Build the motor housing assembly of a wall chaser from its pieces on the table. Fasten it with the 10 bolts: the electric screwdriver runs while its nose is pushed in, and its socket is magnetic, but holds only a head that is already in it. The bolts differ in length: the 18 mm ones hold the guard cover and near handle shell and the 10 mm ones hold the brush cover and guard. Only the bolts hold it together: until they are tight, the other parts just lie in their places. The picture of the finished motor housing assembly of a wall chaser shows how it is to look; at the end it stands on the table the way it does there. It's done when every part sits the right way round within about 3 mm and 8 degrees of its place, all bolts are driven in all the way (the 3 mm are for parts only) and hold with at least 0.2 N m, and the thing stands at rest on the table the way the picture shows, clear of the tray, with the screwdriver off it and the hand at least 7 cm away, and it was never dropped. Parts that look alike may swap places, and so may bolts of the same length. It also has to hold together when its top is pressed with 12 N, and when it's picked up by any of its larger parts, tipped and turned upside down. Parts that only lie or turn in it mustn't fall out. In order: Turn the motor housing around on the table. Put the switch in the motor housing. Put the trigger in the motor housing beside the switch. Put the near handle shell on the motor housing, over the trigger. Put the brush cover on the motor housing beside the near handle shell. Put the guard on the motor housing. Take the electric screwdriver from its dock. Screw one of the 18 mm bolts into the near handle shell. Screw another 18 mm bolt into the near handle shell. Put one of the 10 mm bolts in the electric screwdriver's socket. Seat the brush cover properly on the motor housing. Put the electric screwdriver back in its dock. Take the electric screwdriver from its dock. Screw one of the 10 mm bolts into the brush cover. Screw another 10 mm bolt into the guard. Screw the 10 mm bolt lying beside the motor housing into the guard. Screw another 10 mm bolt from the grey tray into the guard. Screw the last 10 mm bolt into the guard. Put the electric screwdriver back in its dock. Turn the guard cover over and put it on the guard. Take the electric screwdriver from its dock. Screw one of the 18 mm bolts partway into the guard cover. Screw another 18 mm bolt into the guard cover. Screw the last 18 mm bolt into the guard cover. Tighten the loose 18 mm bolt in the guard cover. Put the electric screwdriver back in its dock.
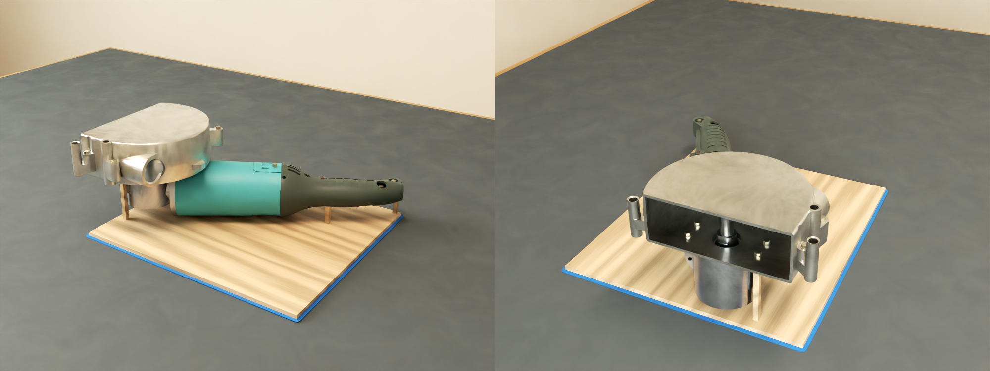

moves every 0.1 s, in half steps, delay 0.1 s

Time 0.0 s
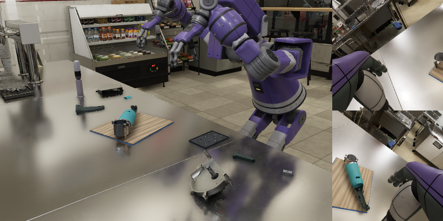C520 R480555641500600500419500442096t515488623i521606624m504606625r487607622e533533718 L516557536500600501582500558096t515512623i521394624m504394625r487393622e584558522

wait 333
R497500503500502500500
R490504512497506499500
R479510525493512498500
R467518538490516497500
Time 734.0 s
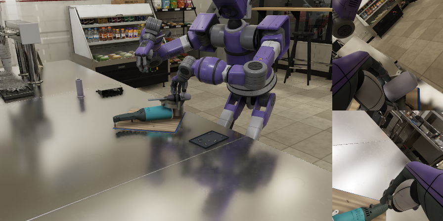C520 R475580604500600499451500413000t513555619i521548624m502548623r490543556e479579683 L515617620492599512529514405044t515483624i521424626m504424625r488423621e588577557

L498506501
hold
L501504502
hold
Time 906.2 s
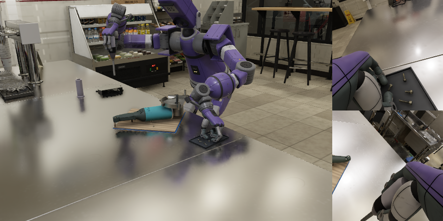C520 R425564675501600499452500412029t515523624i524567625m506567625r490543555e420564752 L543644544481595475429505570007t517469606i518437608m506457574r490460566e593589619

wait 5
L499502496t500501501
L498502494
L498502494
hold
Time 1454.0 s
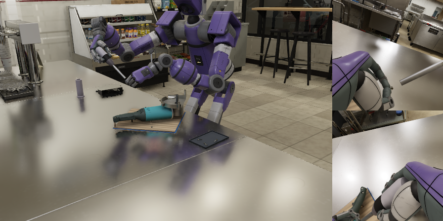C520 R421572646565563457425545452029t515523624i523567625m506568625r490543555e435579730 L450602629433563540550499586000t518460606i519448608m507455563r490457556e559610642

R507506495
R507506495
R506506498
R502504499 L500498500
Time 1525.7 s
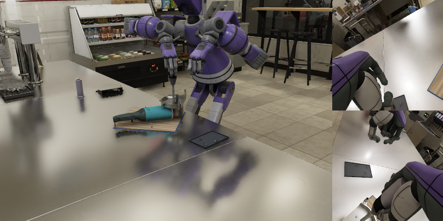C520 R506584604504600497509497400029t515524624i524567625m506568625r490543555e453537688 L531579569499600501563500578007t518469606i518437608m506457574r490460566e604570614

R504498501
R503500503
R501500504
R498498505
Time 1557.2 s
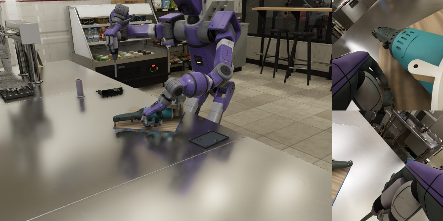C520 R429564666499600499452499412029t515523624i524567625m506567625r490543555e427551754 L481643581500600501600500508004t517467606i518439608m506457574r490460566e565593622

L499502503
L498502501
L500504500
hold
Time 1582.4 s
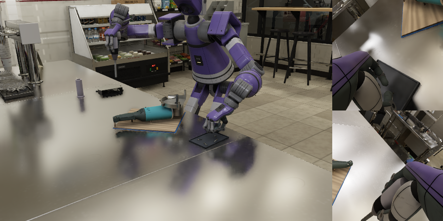C520 R429564666500600499452499412029t515523624i523567625m506567625r490543555e427550754 L550638554499600500595501531006t518468607i518438608m507457574r490459566e606590624

L503492503502442510500
L501496504500436511500
L502498506500436511500
L502498506500436513500
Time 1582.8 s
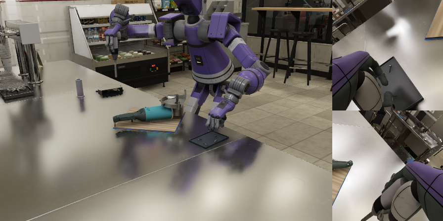C520 R429564666500600499452499412029t515523624i523567625m506567625r490543555e427550754 L550636554492600498572507569006t518468607i518438608m507457574r490459566e615593631

L501500504500434513500
L501500504502436512500
L501500504502436510500
L501500504500434511500
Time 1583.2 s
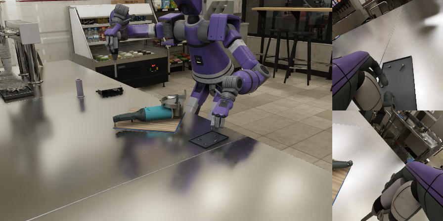C520 R429564666499600499452499412029t515523624i523567625m506567625r490543555e427550754 L550636555485599493530511595006t518468607i518438608m507457574r490459566e614600638

L501500504500436511500
L501500504501438508500
L499500504501436508500
L499500504502434510500
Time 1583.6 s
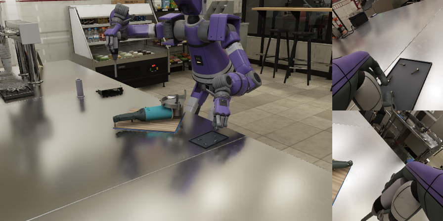C520 R429564666499600499452499412029t515523624i523567625m506567625r490543555e427550754 L550636556482597485482511598006t518468607i518438608m507457574r490459566e604609643

L497500503502434510500
L498502505501436508500
L498502505501436508500
L498502505503436509500
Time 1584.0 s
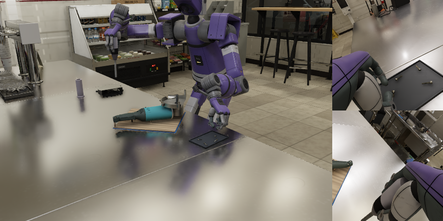C520 R429564666499600499452499412029t515523624i523567625m506567625r490543555e427550754 L551636556483596477438508578006t518468607i518438608m507457574r490459566e588614644

L497500503503436509500
L497500503502438510500
L495500504501446508500
Rt502530490 L497500503502458506500e458486484
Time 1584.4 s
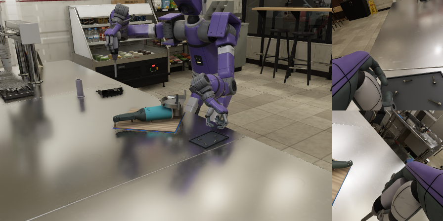C520 R429564666499600499452499412029t515523624i523567625m506567625r490543555e427550754 L550636556486595471412501547006t518468607i518438608m507457574r490459566e576614643

L499500503501476502500
hold
L498500501502498499500
hold
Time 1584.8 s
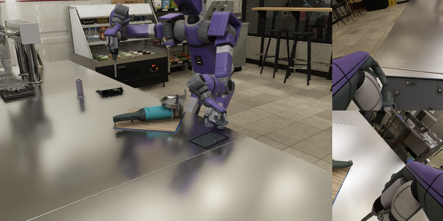C520 R429564666499600499452499412029t514523624i523567625m506567625r490543555e427550754 L551636557490595470405500532006t518468607i518438608m507457574r490459566e571612641

hold
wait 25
L502502499
L501516491
L501530485499500503500
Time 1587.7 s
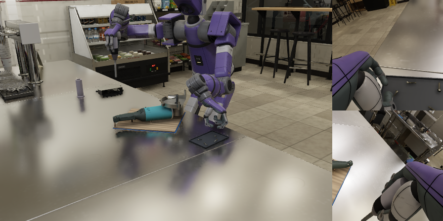C520 R429564666499600499452499412029t514523624i523567625m506567625r490543555e427550754 L550636556490595470405500532006t518468607i518438608m507457574r490459566e570611640

L502532487
L502526495
Rt503530490 L501518497
L499510498
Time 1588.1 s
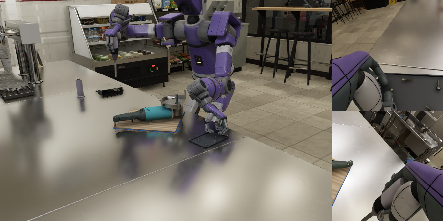C520 R429564666499600499452499412029t514523624i523567625m506567625r490543555e427550754 L551643554489595470405499532006t518468607i518438608m507457574r490459566e570612641

hold
L500502500
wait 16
L498502501
hold
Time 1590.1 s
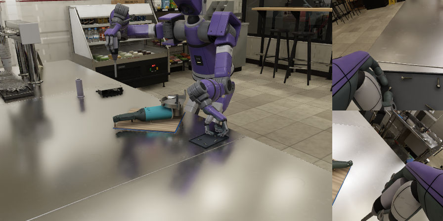C520 R429564666499600499452499412029t515523624i523567625m506567625r490543555e427550754 L550644554489595470405499532006t518468607i518438608m507457574r490459566e570612641

L498502501
hold
L500502500
hold
L500502500
Li500500499
hold
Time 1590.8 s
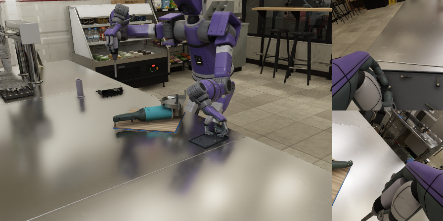C520 R429564666499600499452499412029t515523624i523567625m506567625r490543555e427550754 L550644554489595470405499532006t518468606i518438608m507457574r490459566e570612641

L500502500
Le482504509
hold
Lt500499500i500501500
Lt500496500i500504501
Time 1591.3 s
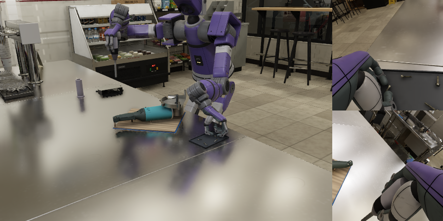C520 R429564666499600499452499412029t515523624i523567625m506567625r490543555e427551754 L550644554489595470405499532005t518468606i518438607m507457574r490459566e567612642

hold
Lt500496500i501504500
Li501505500
Li500505500
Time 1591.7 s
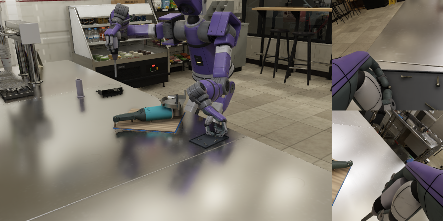C520 R429564666499600499452499412029t515523624i523567625m506567625r490543555e427551754 L550644554489595470405499532000t518463606i519444608m507457574r490459566e567612642

L500496500t500499500i500504500
L500502500t499498500i500503500
Lt499497500
Lt500496500
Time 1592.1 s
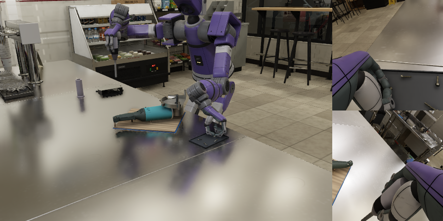C520 R429564666499600499452499412029t515523624i523567625m506567625r490543555e427551754 L550644554489595470405499532000t518462606i519448608m507457574r490459566e567612642

Lt500500499
Lt501496497i501506496m500500499r500500499e482502509
Lt501491495i502510494m500500497r500500497
Lt501488494i502511493m500500497
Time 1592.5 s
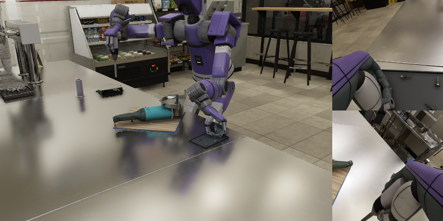C520 R429564666499600499452499412029t515523624i523567625m506567625r490543555e427551754 L550644554489595470405499532000t518461606i519448607m507457573r490459565e566612643

Lm500500497r500500497
Lm500500497r500500497
Lm500500497
Lm500500497r500500497
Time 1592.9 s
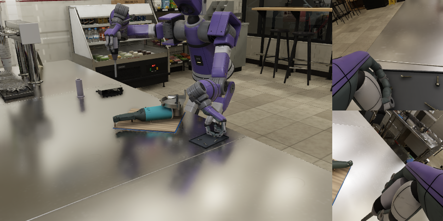C520 R429564666499600499452499412029t515523624i523567625m506567625r490543555e427551754 L550644554489595470405499532000t518460606i520448608m507457569r490459561e565613643

Lm500500497
Lm500500497r500499497
Lm500500497
Lm500499498r500499498
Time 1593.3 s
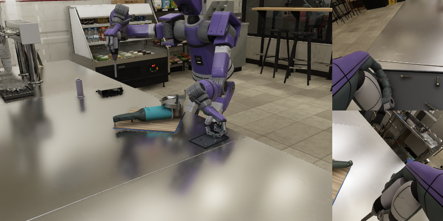C520 R429564666499600499452499412029t515523624i523567625m506567625r490543555e427551754 L550644554489595470405499532000t518460606i520448608m507457565r490459558e565613643

Lm500499498r500499499
Lm500499499
Lt502489493r500499499
hold
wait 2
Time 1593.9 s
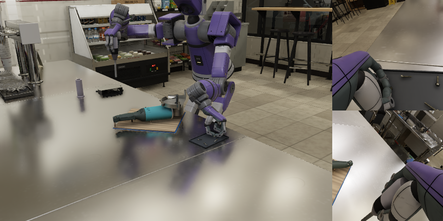C520 R429564666499600499452499412029t515523624i523567625m506567625r490543555e427550754 L550644554489595470405499532000t518461606i520448608m507455563r490457556e565613643

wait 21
Li502512492
hold
hold
hold
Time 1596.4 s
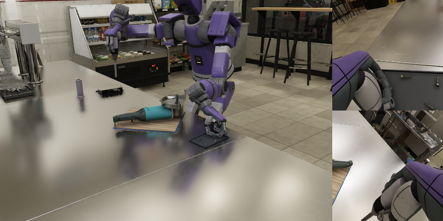C520 R429564666499600499452499412029t515523624i523567625m506567625r490543555e427550754 L550644554489595470405499532000t518461606i519448608m507455563r490457556e565613643

hold
hold
hold
hold
hold
hold
hold
hold
hold
hold
hold
hold
hold
hold
hold
hold
hold
hold
hold
Ri498486496
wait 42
R501498497501502497500 L500498500
R504498488500508494500 L500488500
R508498476500516487500 L500470500
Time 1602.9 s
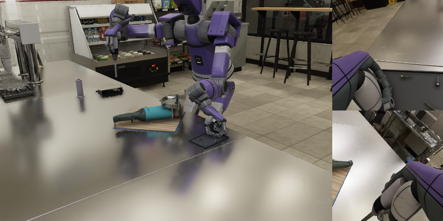C520 R429565666501600499451500413029t515523624i523567625m506567625r490543555e427550754 L550644554489595470405499532000t518461606i519448608m507455563r490457556e565613643

R514500463499524481500e497496458 L502446499
R518500455498528477500 L503424497
R518502451497532474500 L505404496
R517508449499534473500 L499398503503506501500
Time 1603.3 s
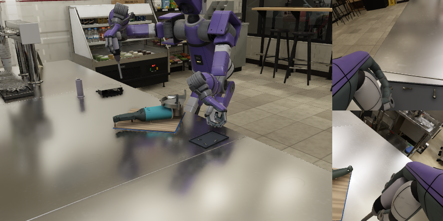C520 R434565656519598496434510426029t515523624i523567625m506567625r490543555e427550742 L550628554489595470405499532000t518461606i519448608m507455563r490457556e564609640

R517506449499536473500 L480398509502518506500t501489494e493484470
R521506447498536471500e504504447 L461410516503532509500
R521508446496536472500 L447436524505548513500
R521506446496536472500 L436458528504562518500i503512491
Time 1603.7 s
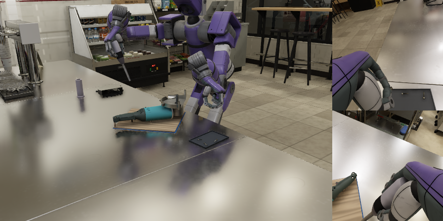C520 R439567644537592487420525445029t515523624i523567626m506567625r490543555e428552730 L542609557476594476416492553000t518461606i519448608m507455563r490457556e562607635

R520506450498534471500 L430478530505566519500
R521506452499534473500 L429488528506566521500e516500503
R522506449497536474500 L427490529506566521500e522496496
R522508449496536472500 L431490527506564521500
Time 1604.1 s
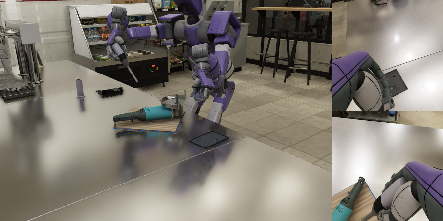C520 R443568634550583476416540464029t514523624i523567626m506568625r490543555e430553722 L528605563457590494448481583000t518461606i519448608m507455563r490457556e563607636

R522508449498534471500 L431492525508564521500
R522504449498534471500t504530490 L426492525508566521500
R523506451498536471500i498485495 L424492526506566521500e493484486
R523508453497536474500 L424492526506566521500e503480478
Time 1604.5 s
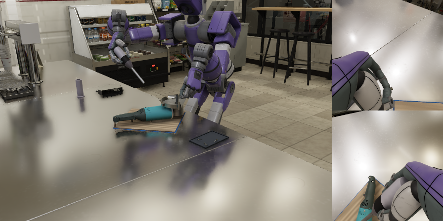C520 R448570622559570460420559486029t515523624i523567626m506568625r490543555e434555713 L512603570448583521497473596000t518461606i519448608m507455563r490457556e563606635

R523506453497534474500 L427492527506566521500
R524506455497530475500 L429492526506564521500
R523510459499524479500 L429492526506564521500
R522514468500516487500 L432492525507560519500
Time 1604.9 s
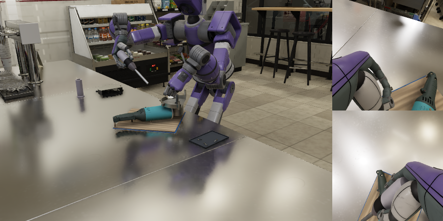C520 R454571611560558445432573503029t515524624i523567625m506568625r490543555e438558705 L496600577454574549546473585000t518461606i519449608m507455563r490457556e560600630

R516512479498508494500 L442494523506550517500e478458474
R509506490 L459498517504534511500
R507502495500500500500 L479500508502516506500e498482488
R504500499
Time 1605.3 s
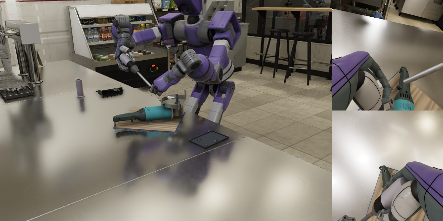C520 R457574607559555441435576506029t515524624i523567625m506568625r490543555e441560702 L486599582466568565574477563000t518461606i519449608m507455563r490457556e555590624

R502500499
R499500498t503529490
hold
R500498500
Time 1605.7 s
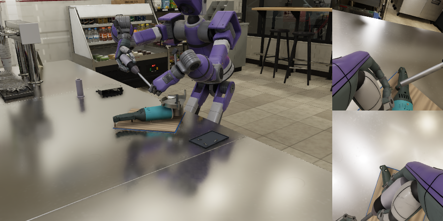C520 R457574606559555441435576506029t515524624i523567625m506568625r490543555e441560701 L486599582466568565574477564000t518461606i519449608m507455563r490457556e555590624

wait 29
Rt502529490
hold
hold
hold
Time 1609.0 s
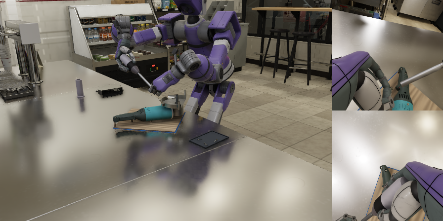C520 R457574606559555441435576506029t514524624i523567625m506568625r490543555e441560701 L486599582466568565574477564000t518461606i519449608m507455563r490457556e555591624

hold
Rt504528491
hold
hold
